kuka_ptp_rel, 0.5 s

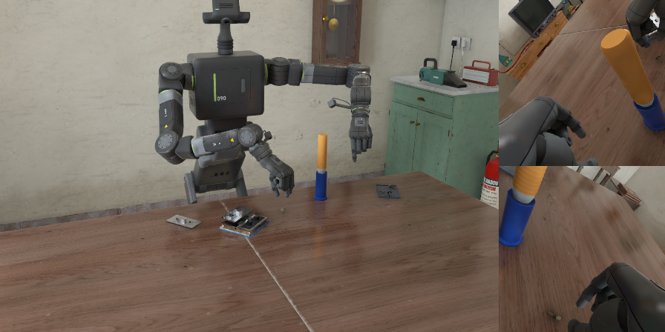R joints 52 12 -54 86 41 -69 8, 523 43 68, 0 0 -100, 69 72 0, 8, tips 15 31 124, 15 63 125, 6 44 74, -10 40 66, -21 39 60. L joints 77 74 -80 106 82 -49 4, 483 332 153, 0 0 -100, -88 47 0, 18, tips 15 -24 125, 15 -69 125, 7 -44 75, -10 -40 66, -21 -40 59. Torso joints 280. Base. Camera 1864 -495 671, -90 29 -33, 31 95 -2

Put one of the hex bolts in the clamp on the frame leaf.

R: PTP_REL {A1 -2.93, A2 -0.82, A3 -0.96, A4 -2.62, A5 -3.27, A6 4.00, A7 1.08}
R: GRIP(7.2)
L: GRIP(17.2)
